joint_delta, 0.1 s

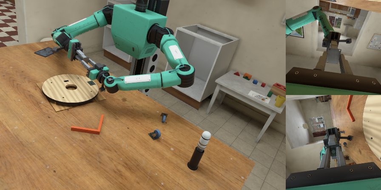R joints 56 28 -58 104 -75 37 -131, 565 86 206, 5 98 -17, 1 -17 -99, 17. L joints 79 55 -99 101 19 49 58, 564 109 202, 0 -98 17, 100 0 0, 35. Torso joints 526. Base. Camera 1305 999 752, -71 -47 -52, -63 75 19

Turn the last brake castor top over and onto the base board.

R500500500500500500501500 L500499500500500499499490 B500500500
